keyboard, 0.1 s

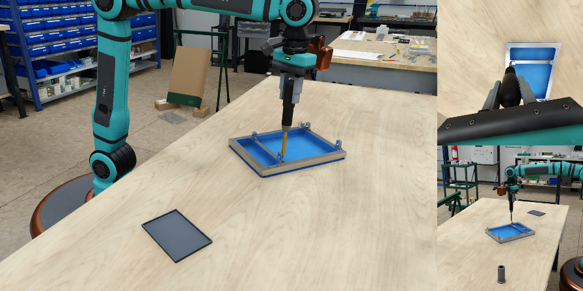R 196 286 883, -1 100 -1, -59 0 81, 35. Base. Camera 518, 0 44 90, 100 0 0

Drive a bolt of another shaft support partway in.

> a1 f3 w1 x35
